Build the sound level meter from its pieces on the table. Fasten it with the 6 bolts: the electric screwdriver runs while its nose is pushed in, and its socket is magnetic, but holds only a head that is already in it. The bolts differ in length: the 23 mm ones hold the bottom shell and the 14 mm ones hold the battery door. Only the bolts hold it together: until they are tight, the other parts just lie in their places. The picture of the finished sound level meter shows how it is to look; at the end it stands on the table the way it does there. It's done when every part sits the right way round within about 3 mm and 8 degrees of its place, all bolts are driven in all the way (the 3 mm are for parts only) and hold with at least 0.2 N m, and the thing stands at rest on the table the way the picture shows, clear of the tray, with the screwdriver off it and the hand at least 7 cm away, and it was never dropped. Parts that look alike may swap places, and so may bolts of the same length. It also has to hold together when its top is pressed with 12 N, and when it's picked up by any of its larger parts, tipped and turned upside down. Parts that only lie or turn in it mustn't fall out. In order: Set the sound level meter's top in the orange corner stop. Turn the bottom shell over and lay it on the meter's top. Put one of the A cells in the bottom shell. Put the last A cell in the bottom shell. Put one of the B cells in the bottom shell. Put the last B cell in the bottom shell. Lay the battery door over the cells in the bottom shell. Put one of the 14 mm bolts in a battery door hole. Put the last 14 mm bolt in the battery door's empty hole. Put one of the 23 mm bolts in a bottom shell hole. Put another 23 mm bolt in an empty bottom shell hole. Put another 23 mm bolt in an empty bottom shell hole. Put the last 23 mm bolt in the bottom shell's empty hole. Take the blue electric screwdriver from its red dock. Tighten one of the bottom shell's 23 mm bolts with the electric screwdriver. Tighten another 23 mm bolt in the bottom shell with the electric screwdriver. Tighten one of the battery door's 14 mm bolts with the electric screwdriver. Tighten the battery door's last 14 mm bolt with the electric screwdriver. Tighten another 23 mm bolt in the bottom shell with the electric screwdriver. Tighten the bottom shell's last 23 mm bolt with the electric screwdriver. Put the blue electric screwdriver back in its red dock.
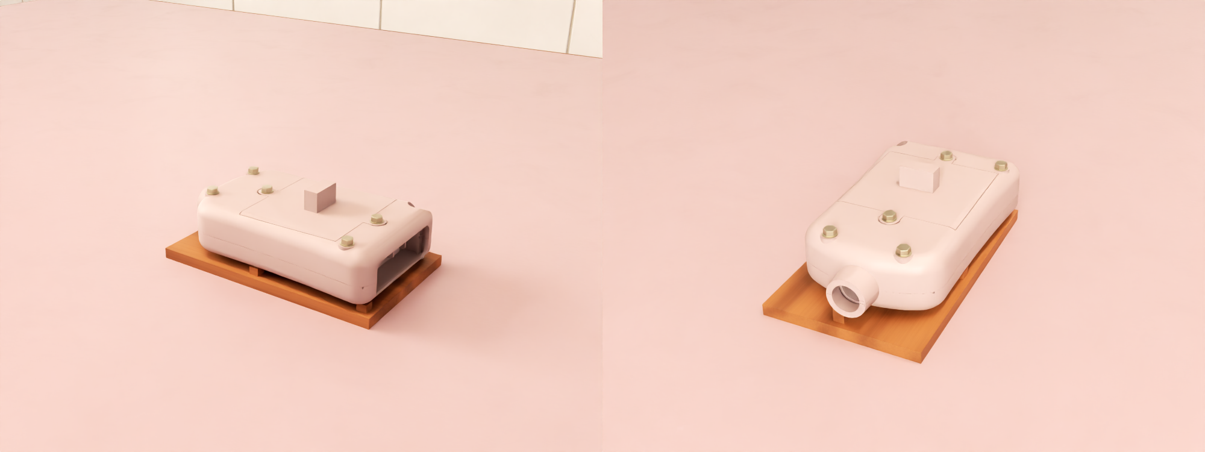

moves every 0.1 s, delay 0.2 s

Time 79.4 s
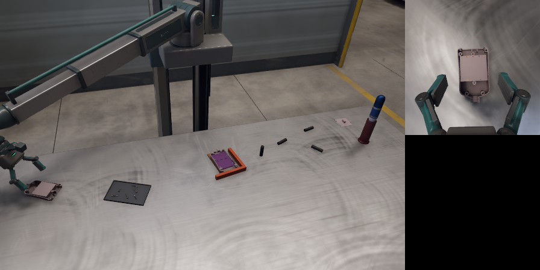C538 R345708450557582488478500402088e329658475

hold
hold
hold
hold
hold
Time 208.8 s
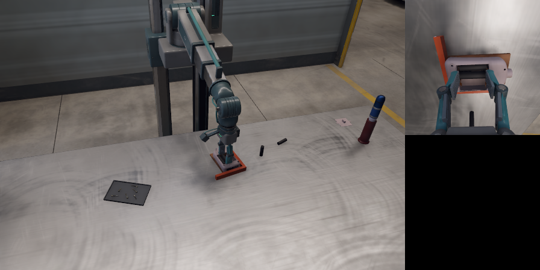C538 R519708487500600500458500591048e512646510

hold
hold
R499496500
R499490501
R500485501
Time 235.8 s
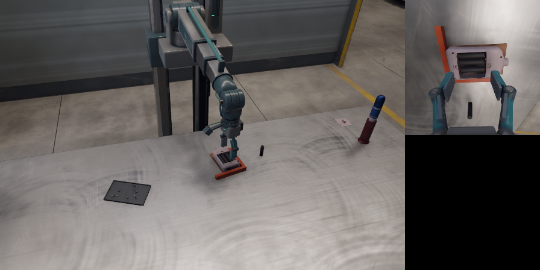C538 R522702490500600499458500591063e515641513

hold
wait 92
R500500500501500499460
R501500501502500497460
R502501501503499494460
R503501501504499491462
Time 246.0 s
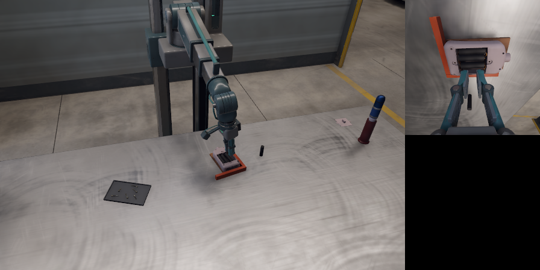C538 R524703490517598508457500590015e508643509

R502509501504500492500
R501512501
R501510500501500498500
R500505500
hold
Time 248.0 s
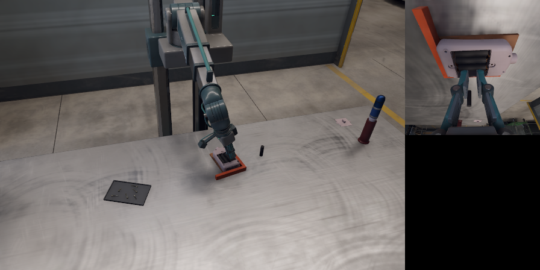C538 R525707491528595513457500590015e504648507

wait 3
R499502499
R498502499
R497502498
R497501498
R497499498
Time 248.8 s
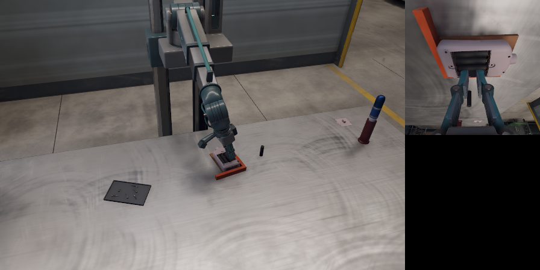C538 R525707491528595513457500590015e503648506

R499496499
R500492499
R500488500
R500486500
R499487500
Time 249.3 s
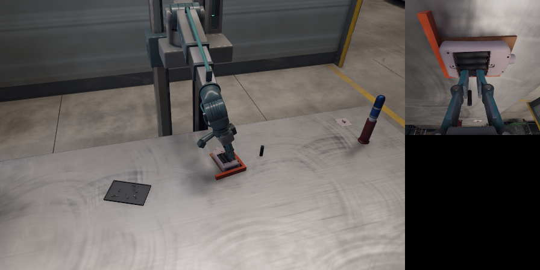C538 R524705490528595513457500590015e503646506

R500490500
hold
hold
hold
hold
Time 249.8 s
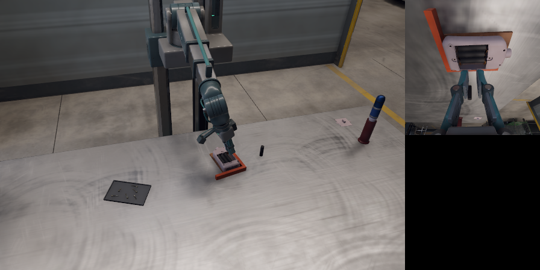C538 R524702490528595513457500590015e503643506

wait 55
R500499500
R501490500500500501500
R504481501498500503505
R510476504496500509500
R516478507493499515503
R520485508491499519500
R522492508490498521500
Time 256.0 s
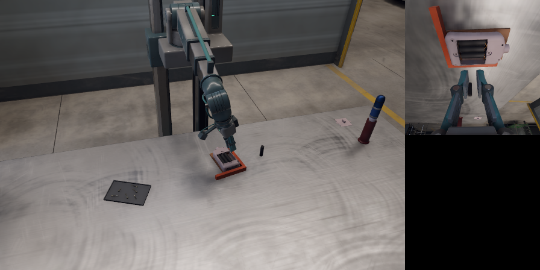C538 R526696491522597510457500590019e509636509

R522498509490499521500
R523501509489499521504
R523503509489499521500
R523503509489498521505
R524503509490498521500
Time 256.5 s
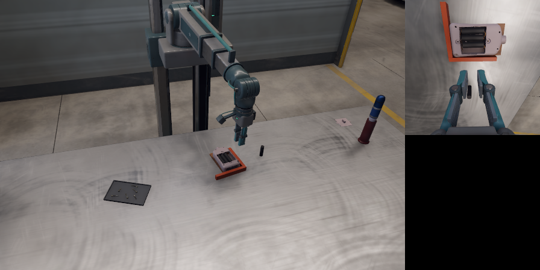C538 R535693494491599495455500589022e532634520

R524502509489499521500
R524502508489499521500
R523503508489499521503
R523503509489499521500
R523503510489499521500
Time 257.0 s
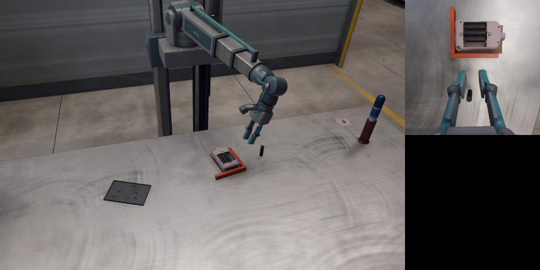C538 R545695498461590479453501588025e555640531

R523504510489499521500
R523504510489498521504
R523505510489498520500
R522506510490499519500
R521508509490499519500
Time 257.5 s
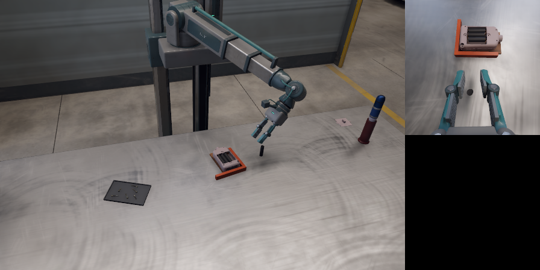C538 R554697502436568464451500587030e575652541

R520511508490499518500
R519516507491499517500
R517521507492499515505
R513525504494500511500
R508526503496500507500
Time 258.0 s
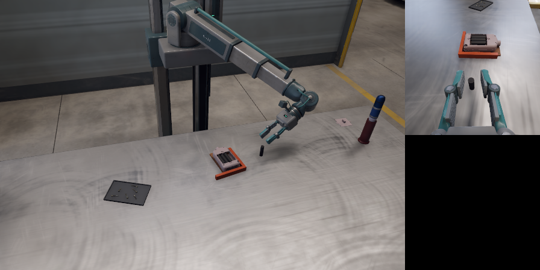C538 R562701506422543455450500587030e590670547

R504519501
R501510500500500501496
R500503500500500500500
hold
hold
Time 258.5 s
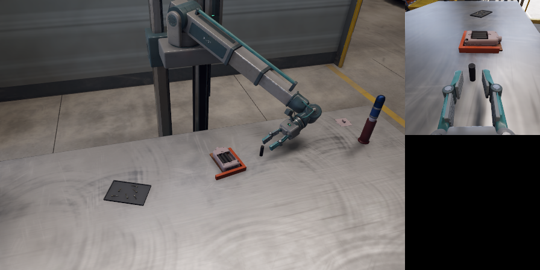C538 R565709507419534453450500586031e594680548

hold
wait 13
R499501499
R495505497
R490508494
R488511492
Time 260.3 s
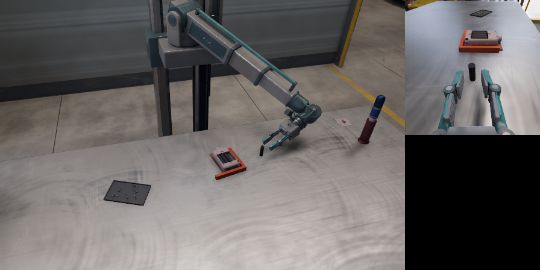C538 R565709507419534453450500586032e593680548

R489510493
R493507495
hold
hold
R500500500500500500485
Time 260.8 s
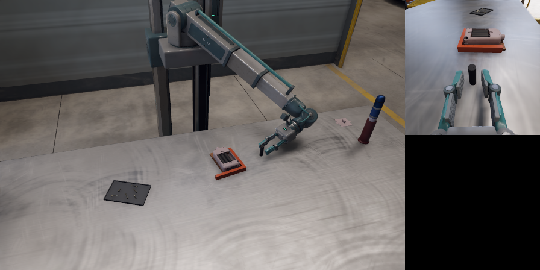C538 R561713504419534453450500586032e590683546

hold
hold
hold
R500500500500500500483
hold
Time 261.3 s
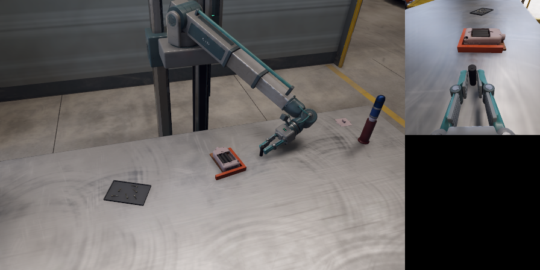C538 R561713504419534453450500586017e590683546

hold
hold
hold
hold
hold
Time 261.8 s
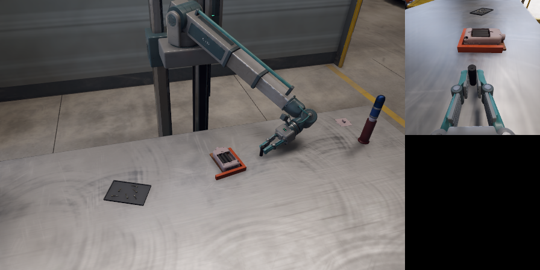C538 R561713504419534453450500586013e590683546

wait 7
R500499500502500497500
R500498500504500494500
R499496499507500489500
R498495499509500484500
R497495499510500481500
R497496498511500479500
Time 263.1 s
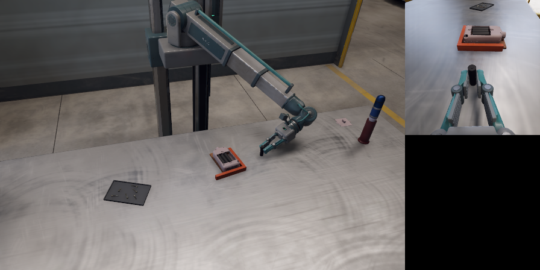C538 R561712504422543455450500586013e587676544

R498497498512500479500
R498497498512500479500
R497498499512500479500
R497499499512500479500
R497501499512499479500
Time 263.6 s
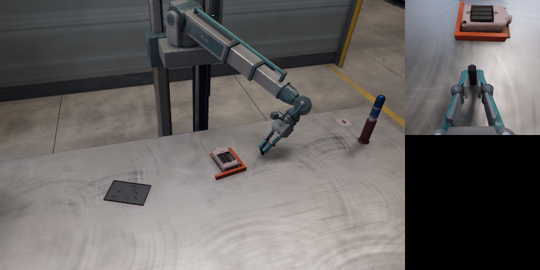C538 R560711503439571465450500587013e576661539

R497501498512500479500
R497502498511500479500
R497501498512500479500
R497502498512500479500
R497503498512500479500
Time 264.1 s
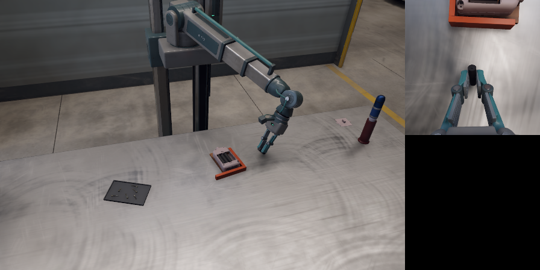C538 R559711503465592480450500586013e562652532

R497504499512500479500
R498504498512500479500
R498505498512500479500
R498506498512500479500
R497507499511500479500
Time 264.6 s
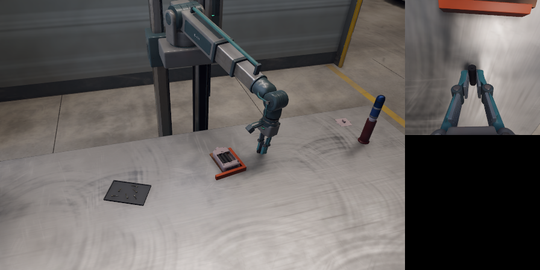C538 R558712502495600498450500586013e546650523

R497508499511500480500
R497507499510500482500
R498505499508500486515
R499503499505500492503
R500502500502500496515
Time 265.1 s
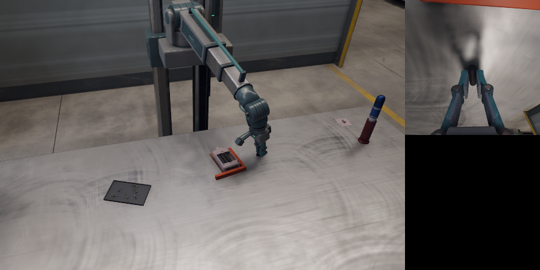C538 R557715502525596515450500586013e532655514

hold
hold
R500500500
hold
hold
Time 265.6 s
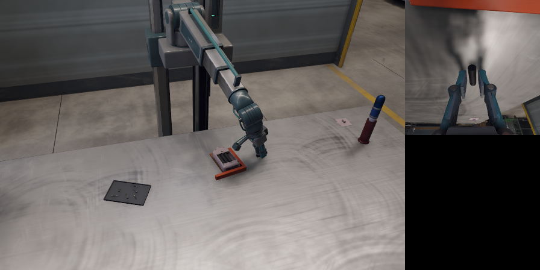C538 R557715502530594517449500586028e530656513

hold
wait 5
R500496500
R499486499
R499478499500503501503
R499478499499510502500
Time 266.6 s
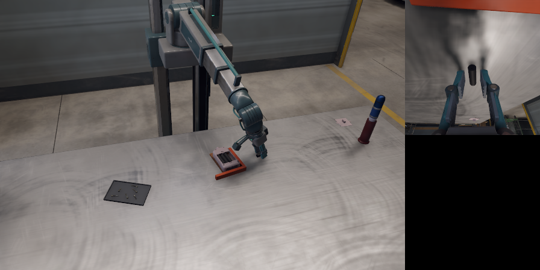C538 R557715502530594517449500586028e530655513

R500484499499516503506
R500492500498521504500
R500496499498523505500
R500498500498524505503
R500499500499524505506
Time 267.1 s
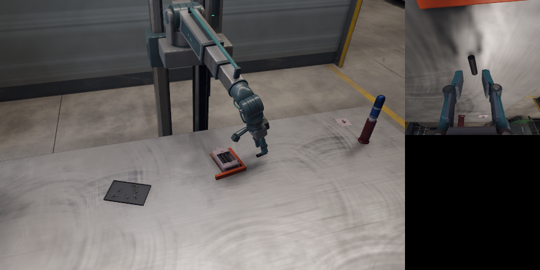C538 R557708501529595510467500594035e530648518

R500499500499524505500
R501499500500524505500
R501499500500523505503
R500500500501523506506
R500500499501524506500
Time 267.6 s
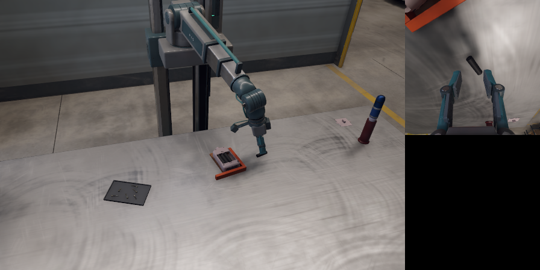C538 R557707501523597500502500600043e533647523

R500500500501524505500
R500500500501524505503
R499500500502523505506
R499500500502524505500
R500500500503523504503
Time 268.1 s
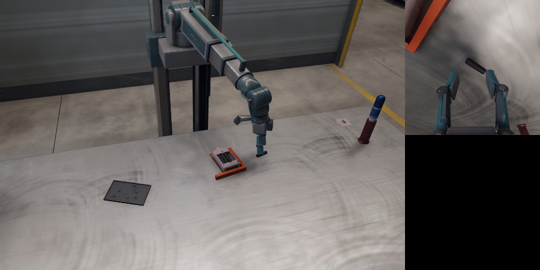C538 R557707501513599495537500593051e538646525

R500500501503523504500
R500500500503522504500
R500500500503522504500
R500500500503521504505
R500501501504520503500
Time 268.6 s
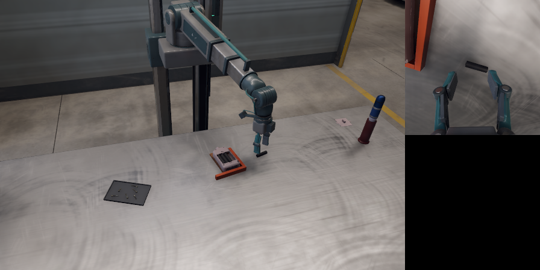C538 R557707500505600496566500575056e542646525

R500501501503518502500
R500501501503515502500
R500500501502511501500
R500500500502507501500
hold
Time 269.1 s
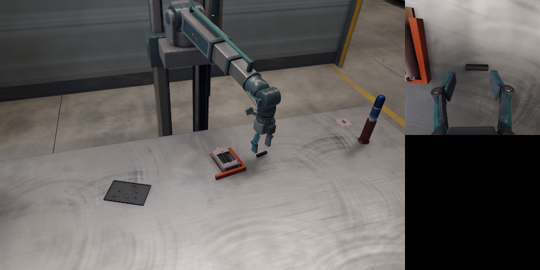C538 R557708500500600500584500554061e544646523

R500500500500501500504
hold
hold
hold
hold
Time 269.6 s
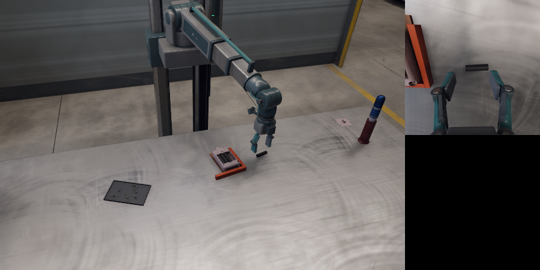C538 R557708501500600500587500550066e544646522

R500500500500500500497
hold
hold
hold
hold
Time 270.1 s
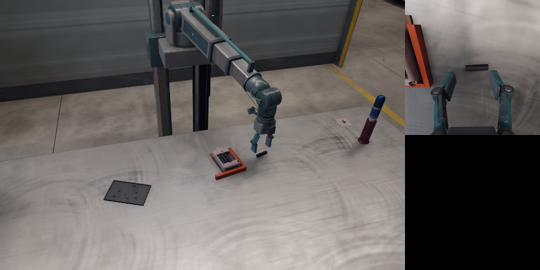C538 R557708501500600500587500550062e544646522

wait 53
R501501500
R504508501501499500500
R507516503
R506520503
R504518502
R501511501
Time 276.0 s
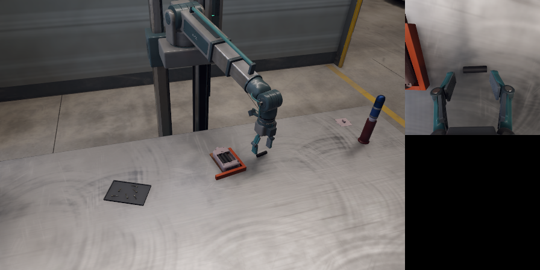C538 R558712501500600501586500551062e546649522

hold
hold
hold
R500500500
hold
R500500500500500500491
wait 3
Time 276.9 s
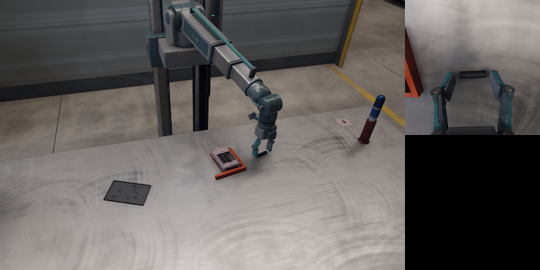C538 R559715502500600501586500551062e546652523

R500500500500500500460
R500500500500500500460
R500501500500500500490
R500500500500500500490
R500501500500500500490
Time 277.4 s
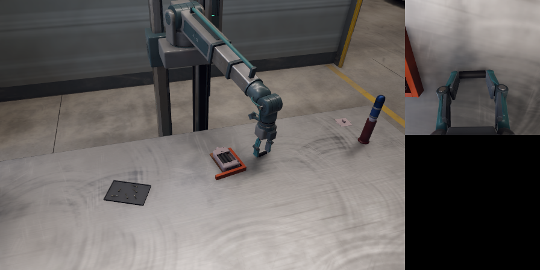C538 R559715502500600501586500551048e546652523

hold
hold
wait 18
R501494500
R501483500
R499472499500503501500
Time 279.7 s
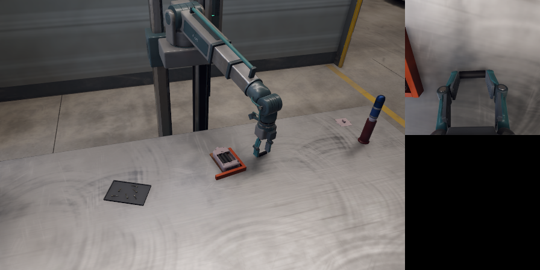C538 R559714502500600501586499551048e546652523

R494466498500509501500
R489469496499515501500
R486478495499520501500
R484486494499523501500
R483490494500524501500
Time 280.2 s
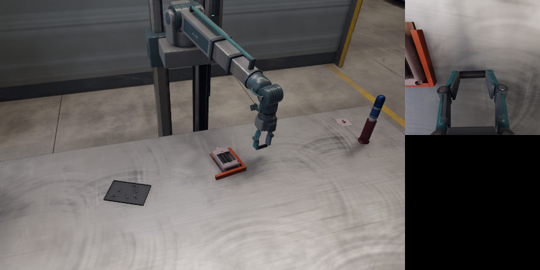C538 R556702500499600501593501538048e544641522

R482492494500524501500
R482493495500524502500
R483494495500524502500
R483494494500524502500
R483494494500524501500
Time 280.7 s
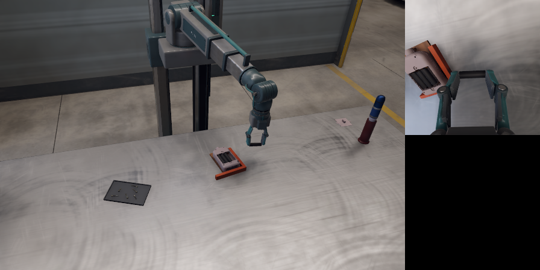C538 R548699498497600501600503502048e538638520

R483495494500523501500
R484495494500523501500
R484495494500524502500
R484495494501524502500
R484495495501524501500
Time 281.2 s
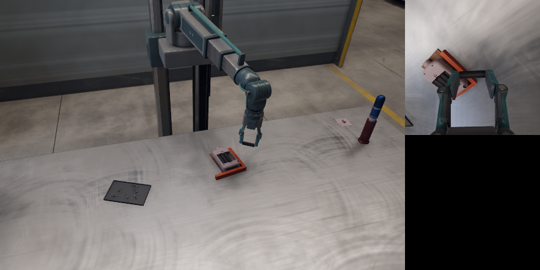C538 R541696495496600503594505467048e533636517

R484495495501524501500
R483494494500524501500
R484495494500524501500
R484496494501524501500
R484498495501524501500
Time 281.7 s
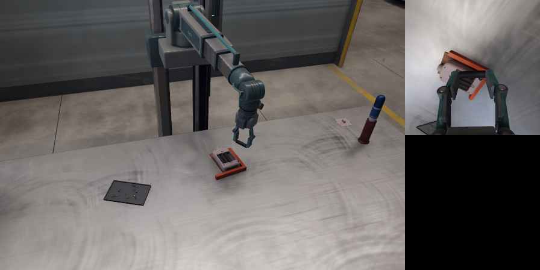C538 R533694493495600505577507436048e527634514

R483499495501523501500
R483505495501522501500
R484513495501521501500
R488522496501516501500
R493527497
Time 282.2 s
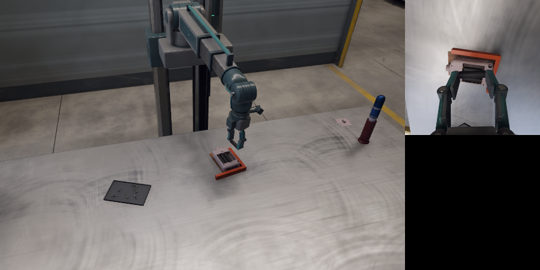C538 R526695491496600509550509414047e521635510

R497523498500504500500
R499515500
hold
R500501500
hold
